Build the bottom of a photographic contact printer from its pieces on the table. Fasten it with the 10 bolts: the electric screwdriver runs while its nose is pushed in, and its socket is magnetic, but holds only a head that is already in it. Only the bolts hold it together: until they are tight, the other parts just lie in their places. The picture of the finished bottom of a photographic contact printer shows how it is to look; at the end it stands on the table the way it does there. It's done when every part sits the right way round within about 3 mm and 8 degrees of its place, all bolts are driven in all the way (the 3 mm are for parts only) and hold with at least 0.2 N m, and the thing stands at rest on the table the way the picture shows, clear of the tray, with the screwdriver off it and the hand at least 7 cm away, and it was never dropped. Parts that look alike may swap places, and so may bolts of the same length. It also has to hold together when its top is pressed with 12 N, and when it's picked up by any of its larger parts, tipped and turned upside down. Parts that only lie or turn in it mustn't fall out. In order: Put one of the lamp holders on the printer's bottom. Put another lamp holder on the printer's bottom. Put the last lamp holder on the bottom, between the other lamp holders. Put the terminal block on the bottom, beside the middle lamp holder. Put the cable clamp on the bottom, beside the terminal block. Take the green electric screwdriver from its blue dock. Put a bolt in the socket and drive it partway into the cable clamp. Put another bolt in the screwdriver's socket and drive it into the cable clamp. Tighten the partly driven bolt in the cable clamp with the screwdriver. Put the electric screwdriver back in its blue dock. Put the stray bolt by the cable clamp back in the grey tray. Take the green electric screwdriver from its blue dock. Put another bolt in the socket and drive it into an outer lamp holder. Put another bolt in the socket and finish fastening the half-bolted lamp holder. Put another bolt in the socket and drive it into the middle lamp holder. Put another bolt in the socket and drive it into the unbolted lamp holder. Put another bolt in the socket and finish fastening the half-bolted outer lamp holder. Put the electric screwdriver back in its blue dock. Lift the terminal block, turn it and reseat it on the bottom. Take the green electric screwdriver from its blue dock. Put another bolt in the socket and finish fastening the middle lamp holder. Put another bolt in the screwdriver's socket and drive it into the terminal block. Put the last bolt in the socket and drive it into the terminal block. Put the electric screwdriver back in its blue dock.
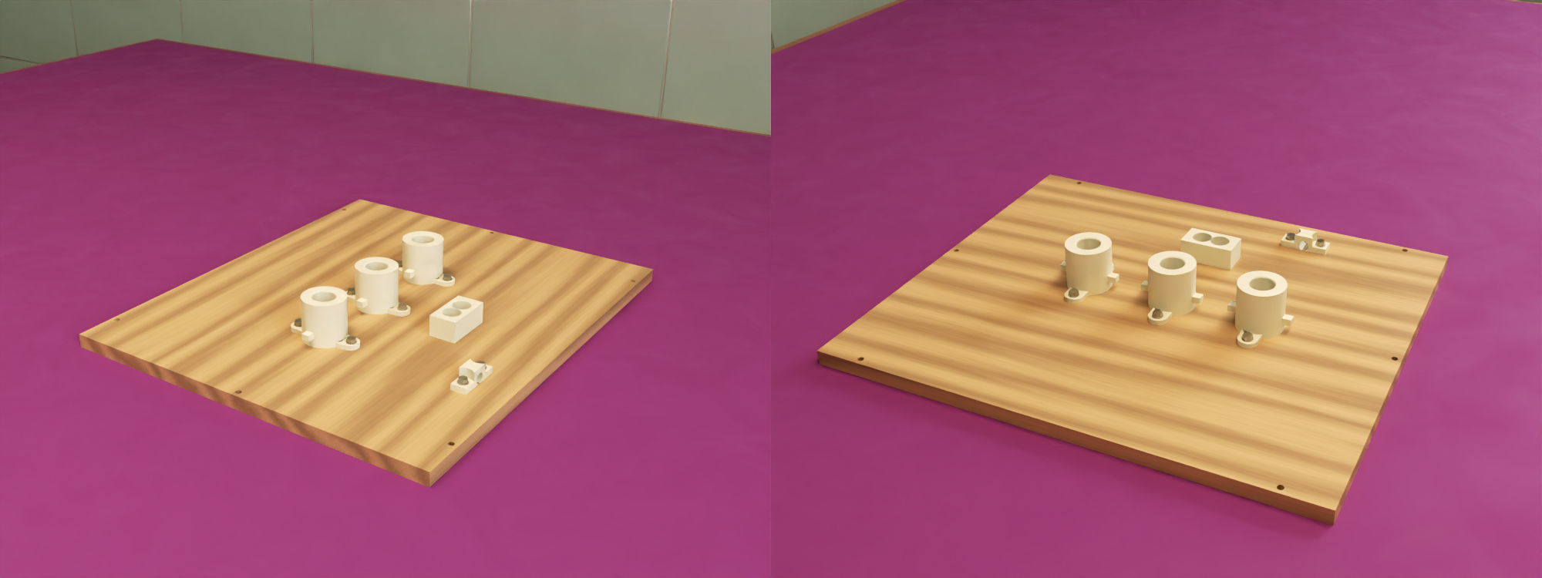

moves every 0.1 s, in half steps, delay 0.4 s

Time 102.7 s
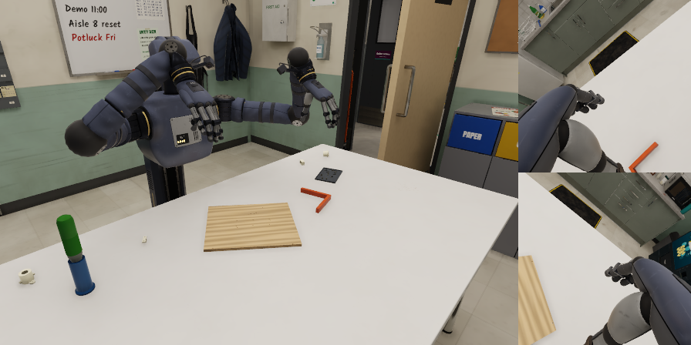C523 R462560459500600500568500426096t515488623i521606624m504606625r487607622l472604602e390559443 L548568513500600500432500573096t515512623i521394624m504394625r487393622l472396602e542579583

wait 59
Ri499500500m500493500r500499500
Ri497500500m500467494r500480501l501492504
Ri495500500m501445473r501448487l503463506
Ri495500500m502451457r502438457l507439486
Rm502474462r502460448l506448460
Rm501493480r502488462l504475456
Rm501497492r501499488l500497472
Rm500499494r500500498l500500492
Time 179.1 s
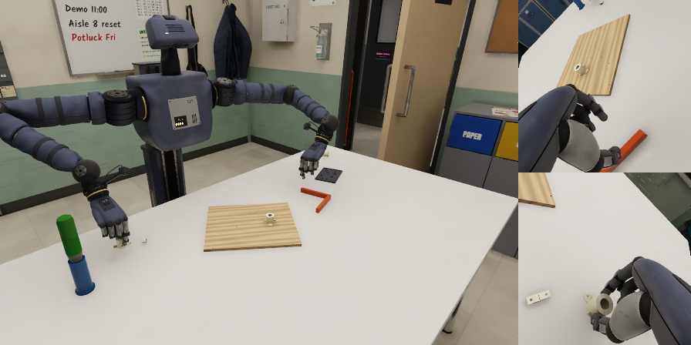C523 R397640450500600500576500436013t515528624i515567625m507545563r490543556l478542551e307555483 L550632545500600499574500568025t515481624i515425625m506456575r490460566l478461559e538567629

R603494546500458500500
R603494546500458500500e597518427
R600494545501458497500
R597494544501458497500
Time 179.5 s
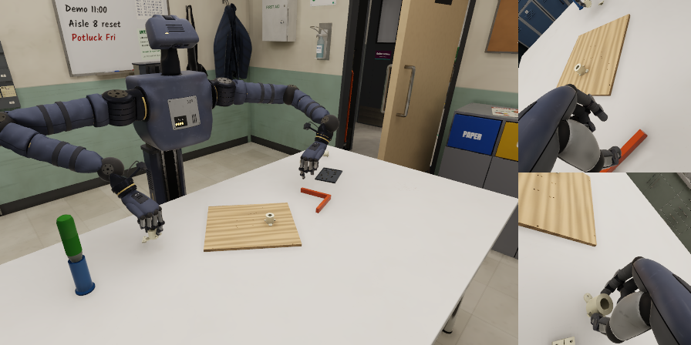C523 R418639459501600500593500463013t515528624i515567625m507545563r490543556l478542551e319560467 L550632545500600499574500568025t515481624i515425625m506456575r490460566l478461559e538567629

R596494545500458500500t500511497
R597492544499458498500e618498459
R600494545501458497500
R600496545502460499500
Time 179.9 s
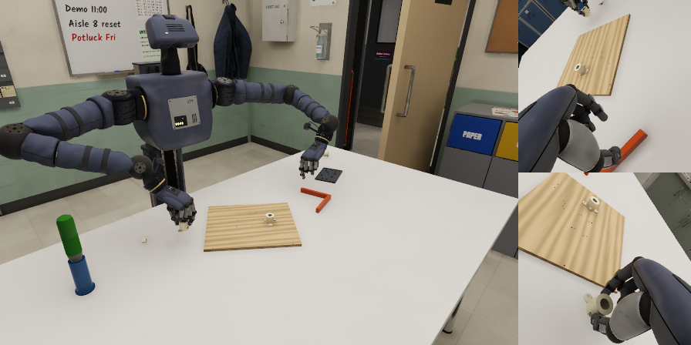C523 R440638469501600501600499494013t515528624i515567625m507545563r490543556l478542551e339564452 L550632545500600499574500568025t515481624i515425625m506456575r490460566l478461559e538567629

R593496544500462500500
R579502540499464498500
R561514531499472498500
R544526520501482497500
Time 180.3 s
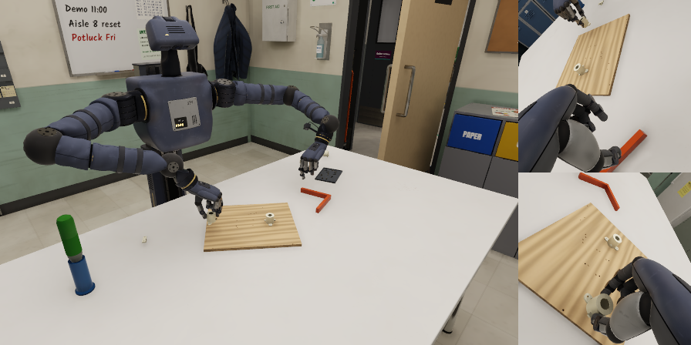C523 R461637478501600501597499525013t514528624i515567625m507545563r490543556l478542551e364564443 L550632545500600499574500568025t515481624i515425625m506456575r490460566l478461559e538568629

R522532509502490499500
R508532503e516512505
R500524500
R500514500499500498500
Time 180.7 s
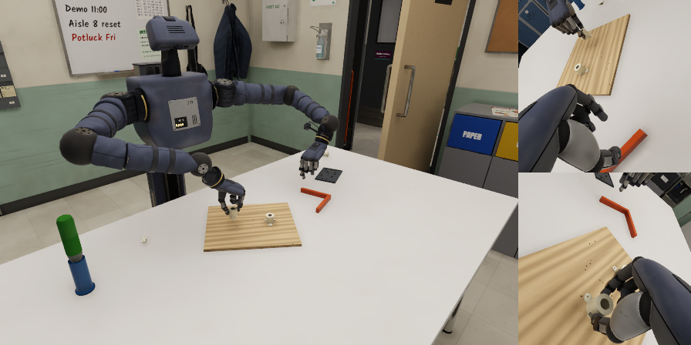C523 R477638486500600501588499547013t514528624i515567625m507545563r490543556l478542551e386565442 L550632545500600499574500568025t515481624i515425625m506456575r490460566l478461559e538568629

R497508499
Rt501511497
hold
R500500500
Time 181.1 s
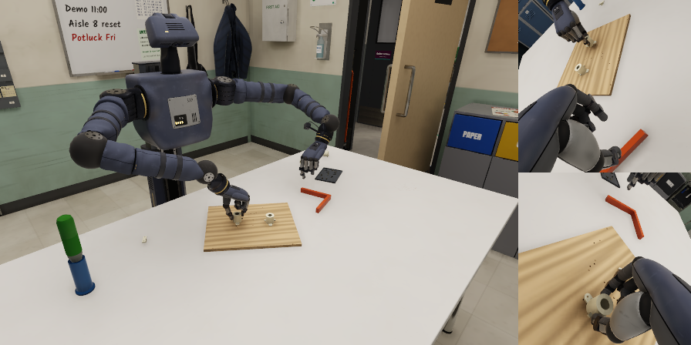C523 R479644487500600502587499549013t514528624i515567625m507545563r490543556l478542551e391567443 L550632545500600499574501568025t515481624i515425625m506456575r490460566l478461559e538566629

hold
hold
hold
hold
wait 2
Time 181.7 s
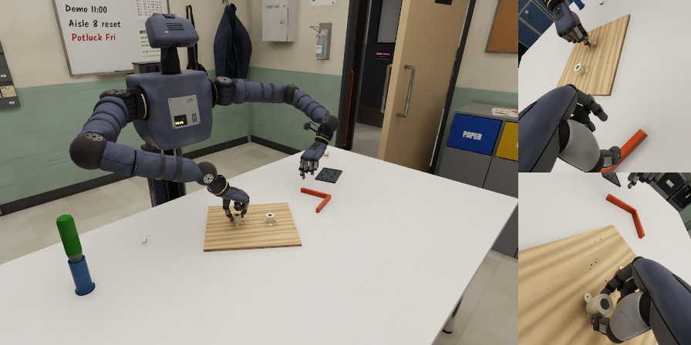C523 R479645487501600501587499549013t514528624i515567625m507545563r490543556l478542551e391568443 L550632545500600499574501568025t515481624i515425625m506456575r490460566l478461559e538566629

hold
R500502500500502500500
R500506500500504500500
R499508498
R499508498500502500500
R499506498
R500504500
R500504500
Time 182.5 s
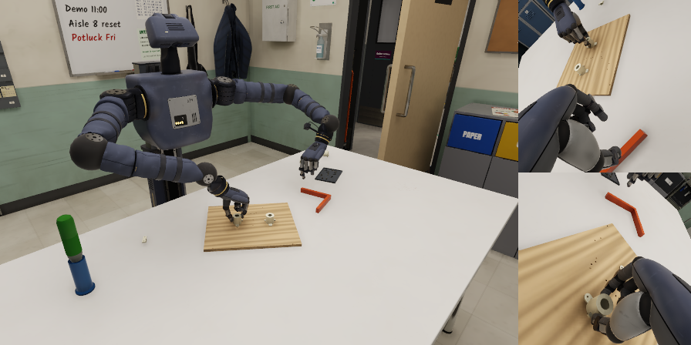C523 R479646487501600501588499548013t514528624i515567625m507545563r490543556l478542551e391569443 L550632545500600499574501568025t515481624i515425625m506456575r490460566l478461559e538566629

Rt501511498
hold
hold
hold
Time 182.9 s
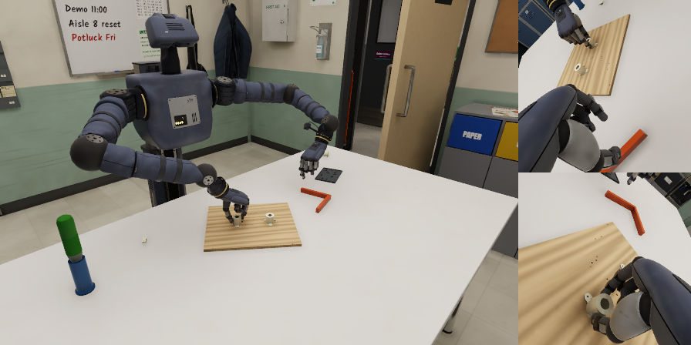C523 R479647486501600501588499547013t514528624i515567625m507545563r490543556l478542551e391569443 L550632545500600499574501568025t515481624i515425625m506456575r490460566l478461559e538566629

hold
hold
hold
hold
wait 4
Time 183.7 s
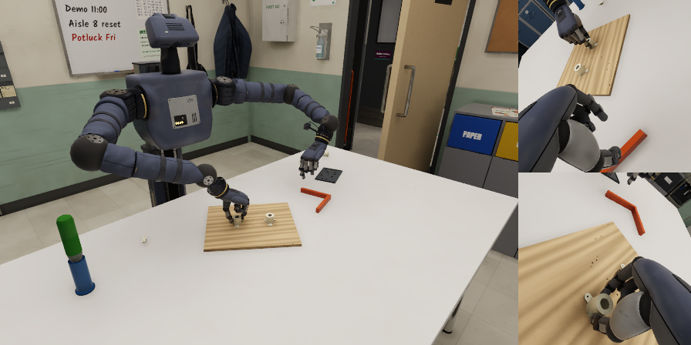C523 R479647486501600501588499547013t515528624i515567625m507545563r490543556l478542551e391569443 L550632545500600499574501568025t515481624i515425625m506456575r490460566l478461559e538566629

R499500498t501508498i502491498
Rt500503499i500497499
Rt500499500i500501500
Rt500498500i500502500
R500500500t500497500i500503500
Rt500496500i500504500
Rt500494500i500505500m500499505r500499504l500498504
Ri500503500m500498507r500499503l500499503
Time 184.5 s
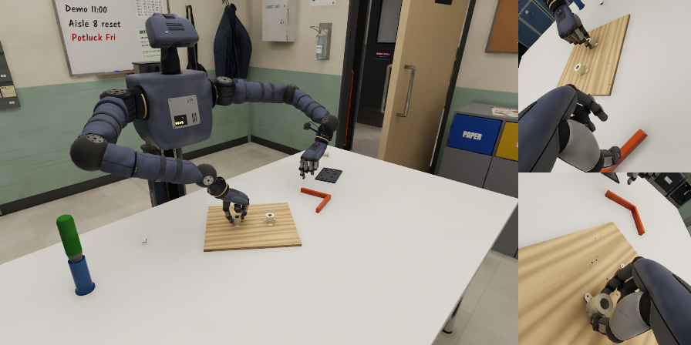C523 R479647486501600501588499547015t515527624i515568625m507545563r490543556l478542551e391569443 L550632545500600499574501568025t515481624i515425625m506456575r490460566l478461559e538566629

Rm500499507r500498506l501498506
Rm500500506r500499504l500500503
Rl500500503
Rr500500502l500500502
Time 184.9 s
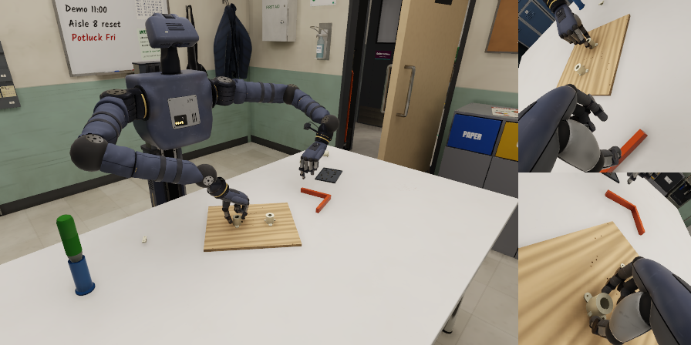C523 R479647486501600501588499547021t515522624i515573625m507544564r490542557l478541552e391569443 L550632545500600499574501568025t515481624i515425625m506456575r490460566l478461559e538566629

Rm499500501r500500502
Rr500500502
Rm500500501r500500502l501500501
hold
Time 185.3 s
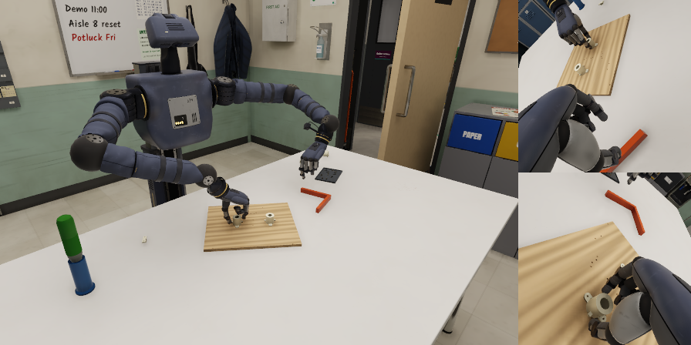C523 R479647486501600501588499547024t515520624i515574625m507543573r490541562l478540557e391569443 L550632545500600499574501568025t515481624i515425625m506456575r490460566l478461559e538566629

Rl500499501
Rr500500501l500499501
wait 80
R500494500 L502498508502494499500
R500488500 L506496520503486496500
R499474498 L511490539505474493500
R493464495 L516486557509462491500t500501500
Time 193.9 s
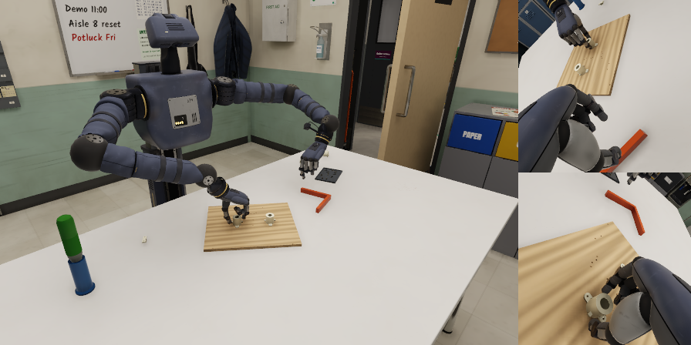C523 R479647486501600501588499547024t515519624i515574625m506543574r490540566l479539560e391569443 L550632545500600499574501568025t515481624i515425625m506456575r490460566l478461559e538566629

R485456483500498500500 L520482573511452487500
R474454471500496500500 L524478585513444486500i500499500
R459458456500492500500 L526476590513438486500
R445464443500490500500 L528476589514438484500t500501500e445482572
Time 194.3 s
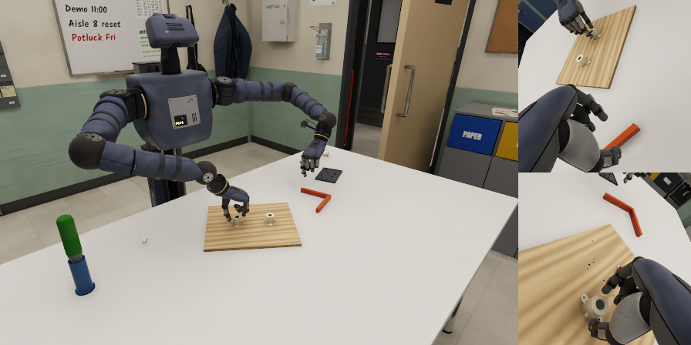C523 R479643486501600501588498547024t515519624i515574625m506543574r490540566l479539560e390568443 L552631551504600502563496577025t515481624i515425625m506456575r490460566l478461559e536564634

R435468430498488501500e420484501 L527480587514438484500
R431468423498488501500 L526484585515438485500e450484551
R430470421498488501500e423490508 L525492588515438485500
R427476425499486503500 L526500590515438485500e455492539
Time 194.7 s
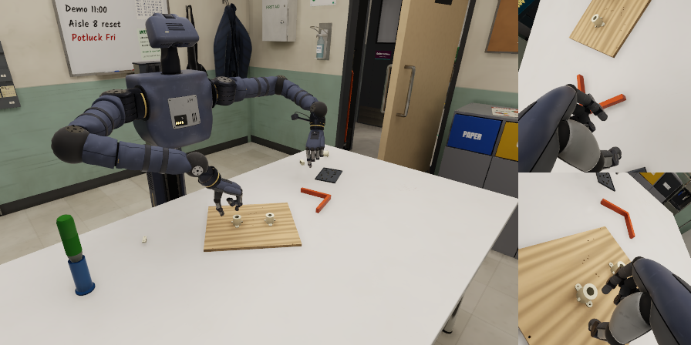C523 R472634479501600501586498551024t515519624i515574625m506543574r490540566l479539560e381563441 L557626570510598515525483595026t515482624i515425625m506456575r490460566l478461559e527559650

R429470424499486503500 L529500591515438485500
R431474423499488503500 L528502589515438485500
R436480429499488503500 L529504591517438485500
R447478437498490501500 L533498589516438483500
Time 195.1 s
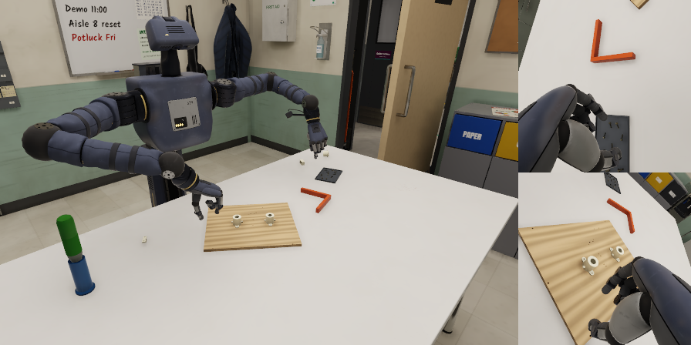C523 R457627463501600500581499558024t515519624i515574625m506543574r490540566l479539560e364561442 L563624589511595531478472594027t515482624i515424625m506456575r490460566l478461559e516556662

R461482455498492501500 L535498593515438485500
R474488471 L535500594515438485500e494502505
R486494487501498502500 L535506593517438485500
R495498496501498502500 L531512590516438483500
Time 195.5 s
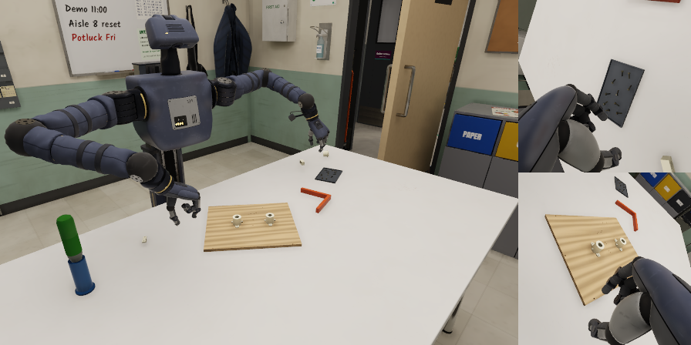C523 R443622448501600500575500566024t515519624i515574625m506543574r490540566l479539560e352560445 L569624609504590544436468570027t515482624i515424625m506456575r490460566l478461559e509552667

L528522589515438485500
R502500499 L530528588515440485500
L534538591515440485500
R500500500 L535546593515440485500
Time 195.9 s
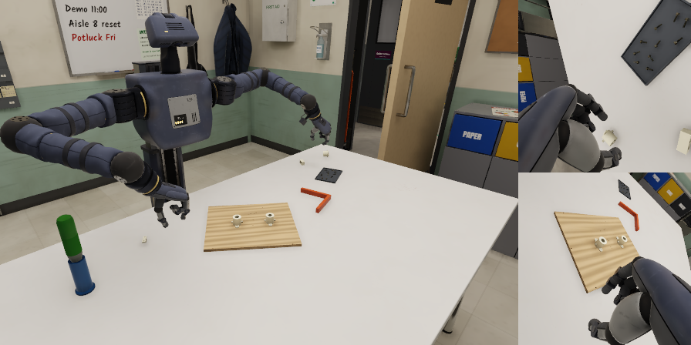C523 R438619442500600500573500568024t515519624i515574625m506543574r490540566l479539560e349558447 L576624629491585552409472531027t515482624i515424625m506456575r490460566l478461559e507551669

L533550593515438485500e542526467
L530552593515440485500
L530546584515446485500
L526536572513452486500
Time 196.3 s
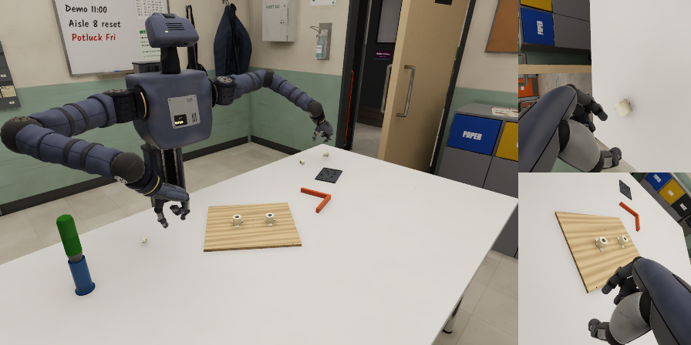C523 R438619442500600500573500568024t515519624i515574625m506543574r490540566l479539560e349558447 L582630649476581554403481485027t515482624i515424625m506456575r490460566l478461559e511552666

L519528553509464491500
L514518536506476495500
L507510519
L503504505502496499500
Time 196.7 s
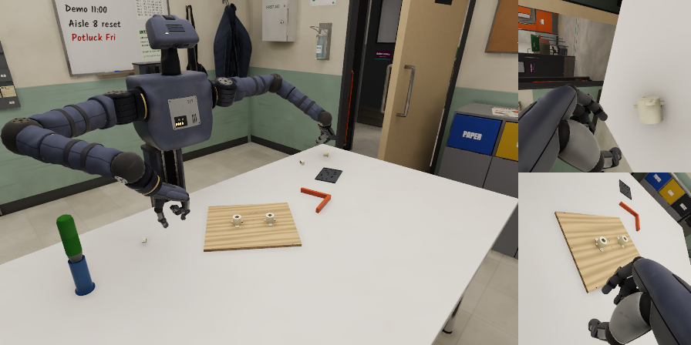C523 R438619442500600500573500568024t515519624i515574625m506543574r490540566l479539560e349559447 L588640667463579549417495445027t515482624i515424625m506456575r490460566l478461559e520557658

hold
hold
hold
hold
